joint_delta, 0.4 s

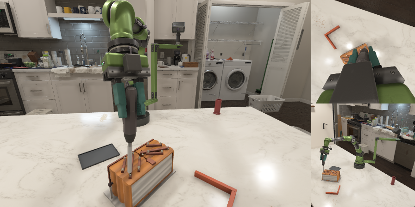R joints 28 30 -32 66 2 81 -63, 398 -388 291, 33 -19 -93, -32 -94 8, 33. Camera 634 -599 417, -59 74 -33, 78 62 0

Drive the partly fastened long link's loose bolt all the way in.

R498498500508502493502490
